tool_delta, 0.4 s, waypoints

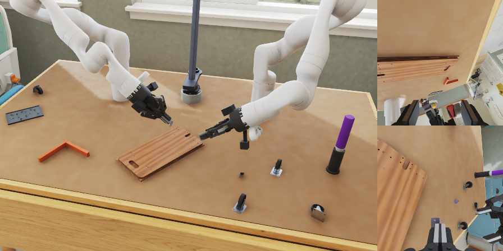R -81 695 1038, 72 67 -16, 62 -73 -28, 0. L 69 689 937, -80 57 18, -40 -30 -86, 58. Camera 868, 0 57 82, 100 0 0

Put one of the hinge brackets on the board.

R555483537542489524499 L575505438515522545500
